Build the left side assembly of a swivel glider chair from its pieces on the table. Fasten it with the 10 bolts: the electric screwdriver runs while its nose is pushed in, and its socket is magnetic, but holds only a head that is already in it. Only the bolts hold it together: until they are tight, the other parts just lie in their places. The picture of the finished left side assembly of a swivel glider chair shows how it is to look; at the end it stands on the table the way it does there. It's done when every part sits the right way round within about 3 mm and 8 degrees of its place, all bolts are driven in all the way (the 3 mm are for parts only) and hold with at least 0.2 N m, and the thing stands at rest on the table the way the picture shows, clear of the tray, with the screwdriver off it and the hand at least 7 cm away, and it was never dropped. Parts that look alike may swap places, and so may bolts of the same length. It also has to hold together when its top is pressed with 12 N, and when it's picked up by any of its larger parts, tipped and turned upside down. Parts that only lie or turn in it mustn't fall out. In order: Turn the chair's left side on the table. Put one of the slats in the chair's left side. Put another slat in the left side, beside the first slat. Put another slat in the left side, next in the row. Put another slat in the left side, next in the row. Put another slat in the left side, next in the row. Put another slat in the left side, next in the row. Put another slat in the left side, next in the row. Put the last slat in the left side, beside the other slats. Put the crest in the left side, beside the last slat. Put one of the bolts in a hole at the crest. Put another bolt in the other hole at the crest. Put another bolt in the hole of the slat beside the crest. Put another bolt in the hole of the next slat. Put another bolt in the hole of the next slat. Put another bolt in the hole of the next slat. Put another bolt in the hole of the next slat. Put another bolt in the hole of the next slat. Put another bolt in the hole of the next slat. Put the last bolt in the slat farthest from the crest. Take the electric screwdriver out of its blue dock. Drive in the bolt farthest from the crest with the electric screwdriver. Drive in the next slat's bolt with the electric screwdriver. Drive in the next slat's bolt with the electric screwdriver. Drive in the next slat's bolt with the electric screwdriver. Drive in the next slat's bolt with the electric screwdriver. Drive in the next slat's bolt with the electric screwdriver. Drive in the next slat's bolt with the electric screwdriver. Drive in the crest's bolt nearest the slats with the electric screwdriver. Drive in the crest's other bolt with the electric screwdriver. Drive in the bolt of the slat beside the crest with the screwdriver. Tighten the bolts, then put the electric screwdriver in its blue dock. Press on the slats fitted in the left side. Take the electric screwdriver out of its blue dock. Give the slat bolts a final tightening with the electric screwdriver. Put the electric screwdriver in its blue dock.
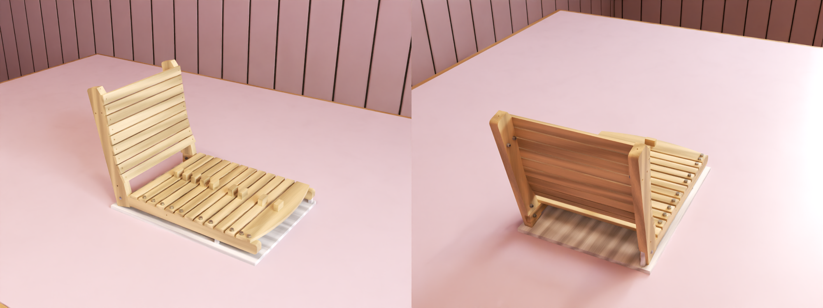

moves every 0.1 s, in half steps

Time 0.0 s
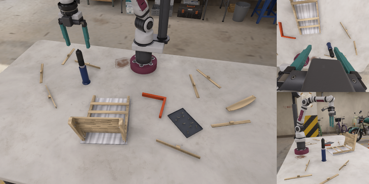C545 R439617431500600501403500523080

hold
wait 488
R502500499500502500460
R504504494500508500500
R510510488500518500500
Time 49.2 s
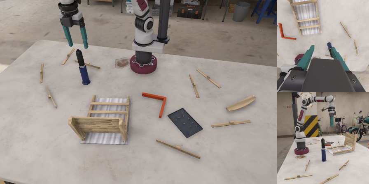C545 R439618430500600501404500526053

R519526476500532500500
R528546466501544502500
R535564457502550499500
R538576453502550499500
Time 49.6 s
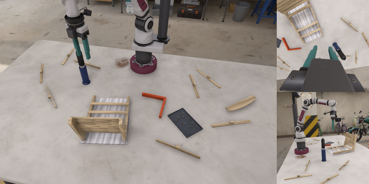C545 R445628423500600503416499554040

R538580453499550498500
R538580455499552498500
R538580455499552498500
R540582454500552500500
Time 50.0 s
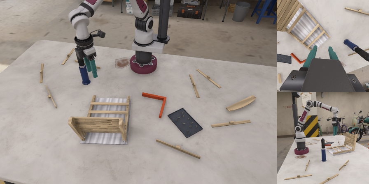C545 R453645413501600503441498581040

R539582451498552501500
R538582449498552501500
R538582449496552501500
R541584452496552501500
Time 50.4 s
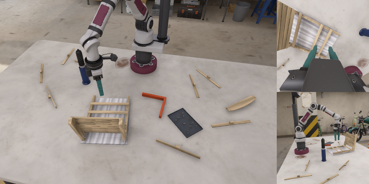C545 R461662403501600503474497597040

R539584457496550501500
R535580463496544501500
R524562474496532501500
R515544483496522500500
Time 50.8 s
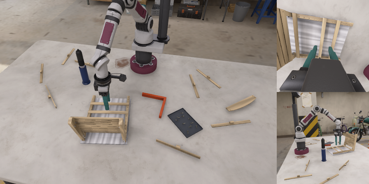C545 R467677397500600502502498600040

R507524491
R501508497498504501500
hold
hold
R500500500
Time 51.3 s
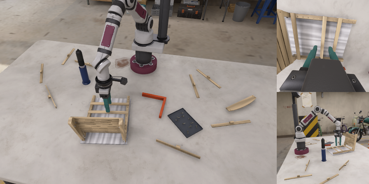C545 R468679396500600501505499600040

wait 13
R500502500500500500494
R497510499
R495518498
R493530498
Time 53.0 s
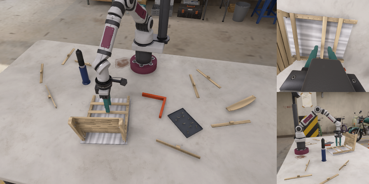C545 R467681396500600501505499600034

R493538498
R495538498
R495532498
R497524499
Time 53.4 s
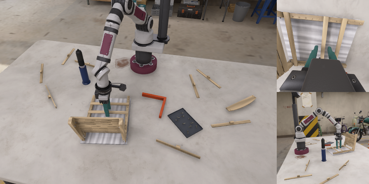C545 R466688396500600501505499600034

R500514500
hold
R500500500
hold
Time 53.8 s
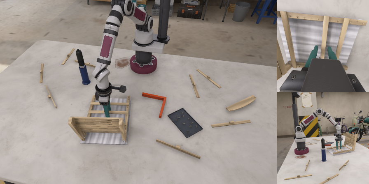C545 R466690396500600501505499600034

R500500500500500500474
R500500500
hold
hold
hold
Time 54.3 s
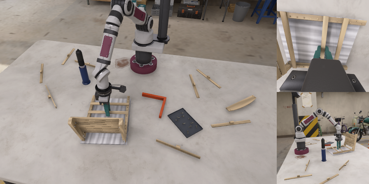C545 R466690396500600501505499600014

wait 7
R500500500500498500500
R500500500500494500500
R498500501500490500500
R498500501500482500500
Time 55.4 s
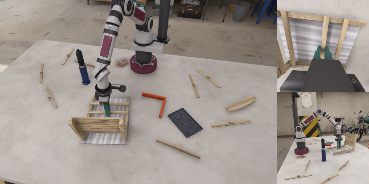C545 R466690396500600501502499600015

R498498501500474500500
R497498499500466500500
R497498499500462500500
R496498500500460500500
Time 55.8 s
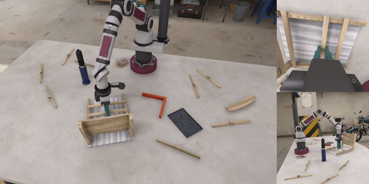C545 R465690396500600500477500597014

R496498500500460500500
R496498500500460500500
R497498499500458500500
R497498497500458500500
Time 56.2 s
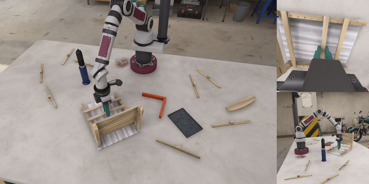C545 R464690396500600500450500587014

R497498497500460500500
R497500497500462500500
R497500499500464500500
R497500499501470502500
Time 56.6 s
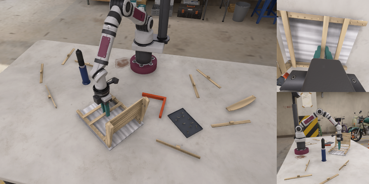C545 R464690395501600501429500571014

R497500499501476502500
R497500499500484500500
R499502498500488500500
hold
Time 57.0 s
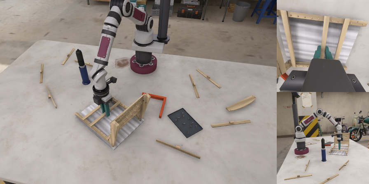C545 R463690395500600501423500564015

R499502498500496500520
R500502500
hold
R501500502500498500500
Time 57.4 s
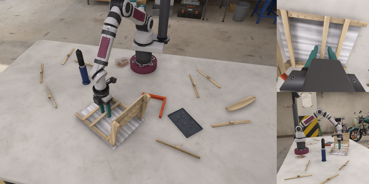C545 R463690395501600501422500563035

hold
hold
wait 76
R499496498
R501488497
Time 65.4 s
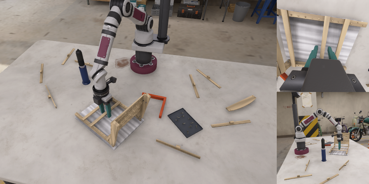C545 R463690395500600501422500563035

R504476499
R511454496498498501500
R519434488
R530416482496496501500
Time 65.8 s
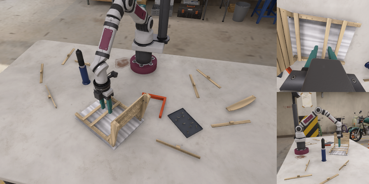C545 R466679393500600500421500562035

R539408479496496501496
R546406474494496500500
R551408470494496500500
R554410468494496500500
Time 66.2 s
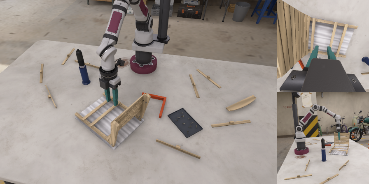C545 R475660388498600495420502560031

R557412470494496500500
R561416468494494500500
R564422465492494501500
R570434458492494501500
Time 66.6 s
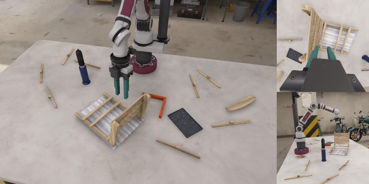C545 R488643381497599490418503556031

R576444453492494501500
R583462449494494502500
R586482445494494502500
R591504446494494502500
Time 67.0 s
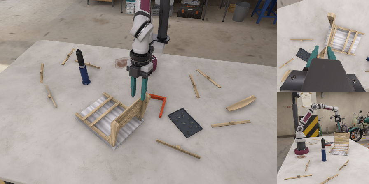C545 R504636370495599486415503553031

R589524448494494502500
R584544451497494503500
R576560453497494503500
R570572458497494503500
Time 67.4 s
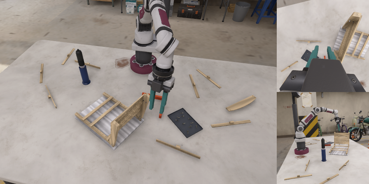C545 R521646360492598484413501549031

R563580463498494501500
R558586467498496501500
R553588471498496501500
R555590475498496501500
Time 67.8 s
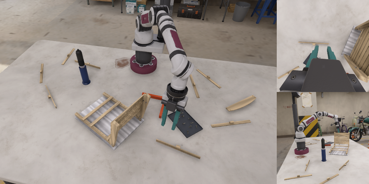C545 R532663354491598484412500547031

R553590477498496501500
R547590478496496501500
R539582479
R528564483
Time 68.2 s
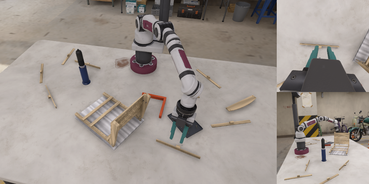C545 R541680350490598483411499545031

R517544489
R508522493
R503508497498498501500
hold
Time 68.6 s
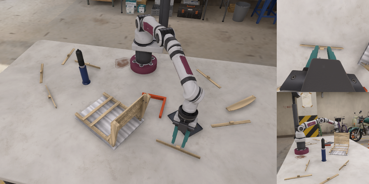C545 R543684349490598482410499544031

hold
hold
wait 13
R503506503
R506516510
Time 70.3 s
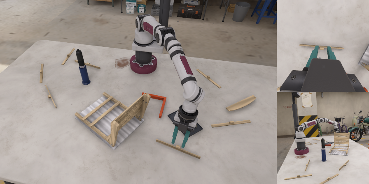C545 R543685350490598482410499544031

R510528515
R514536518
R509536513
R505532507
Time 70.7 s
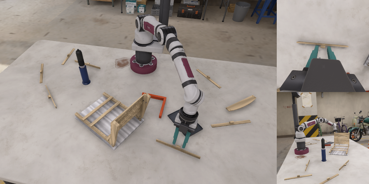C545 R545691353490598482410499544031

R499522498
R496512491
R494504485
R492502486
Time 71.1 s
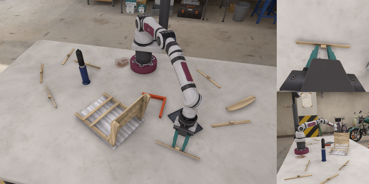C545 R544694351490598482410499544031

R492500484
R492500484
R495500487
R496500491
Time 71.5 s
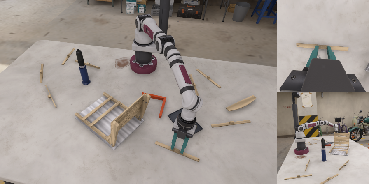C545 R543694348490598482410499544031

R498500494
R499500496
hold
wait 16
R498500501
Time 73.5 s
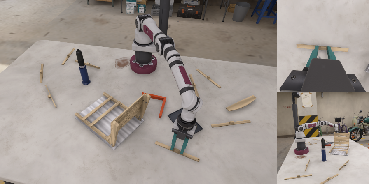C545 R542694347490598482410499544031

hold
hold
R501498502500500500484
hold
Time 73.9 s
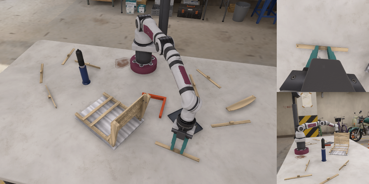C545 R542694348490598482410499544031

R500500500
hold
hold
R501496502
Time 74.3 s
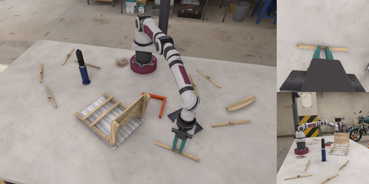C545 R542694347490598482410499544018

R501490502500500500496
R500482500
R500476500
R500476500
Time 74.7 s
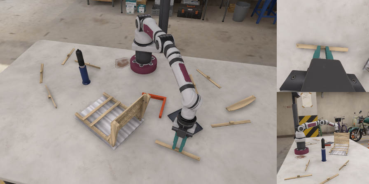C545 R542691348490598482410499544017

R500480500
R500488500
hold
hold
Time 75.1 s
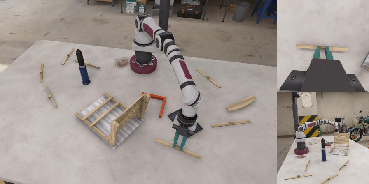C545 R542688348490598482410499544017

hold
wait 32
R500496506501500497500
R499488515503500497500
R499476537508500493500
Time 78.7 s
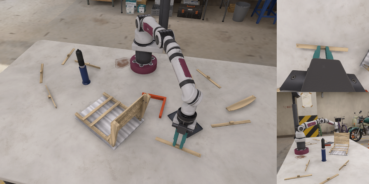C545 R542686350492598483410500544017

R498466563513498491500
R494460586518496486500
R492458602521496488500
R484460609521494488500
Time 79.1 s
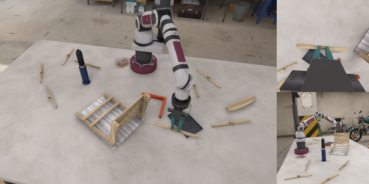C545 R541678367501600493409504542017

R475464608518490491500
R462466602514482492500
R452466593511476496500
R440466579506468498500
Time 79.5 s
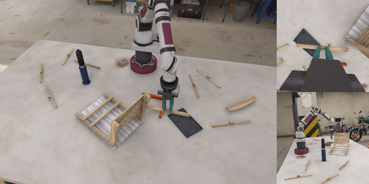C545 R533671387507600500405507530017

R428468569502460499500
R418476553498454501500
R410484539496450501500
R407492521494446502500
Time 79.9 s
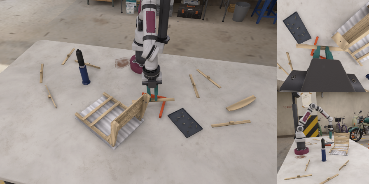C545 R517667397508600500400508497017

R408500505493446503500
R410508490491446504500
R411516474490448502500
R415524462489450500500
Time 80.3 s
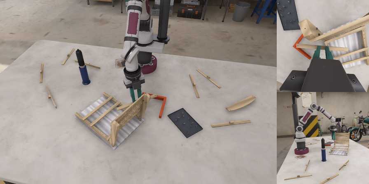C545 R499669394510599497408508461017

R417530452485450499500
R425536445482450498500
R435540442480452499500
R448546447480460499500
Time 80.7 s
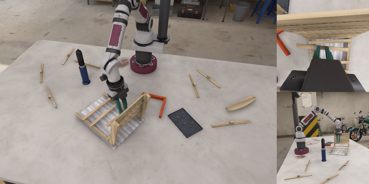C545 R485676384514598490427504432017

R460548458485472499500
R475544473489484500500
R487530488494492500500
R497516497
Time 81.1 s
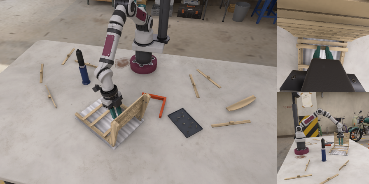C545 R480684379517598486435500424017

hold
R500502500
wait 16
R500502500
R501506502
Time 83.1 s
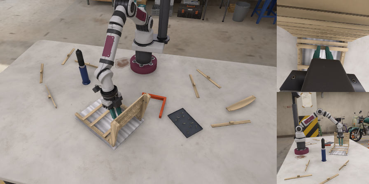C545 R480685379516598486435500424017

R501510502
R500510500
R500506500
R500504500
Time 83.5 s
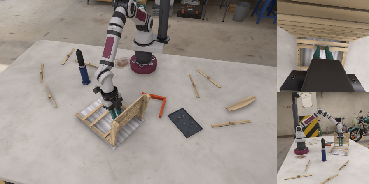C545 R481686379517598486435500424017

hold
R500504500500500500515
R500504500500500500509
hold
hold
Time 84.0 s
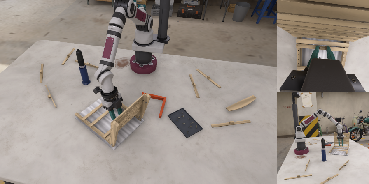C545 R481686379517598486435500424026

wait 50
R500498500
R498490501
R493478505500504500500
R479464512502512499500
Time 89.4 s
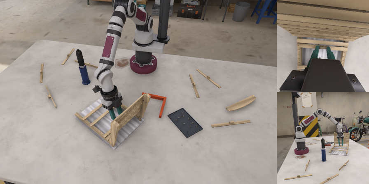C545 R480684380516598486434500425026

R461458521503520497500
R438462534505530496500
R419474546507536495504
R409486552509540495500
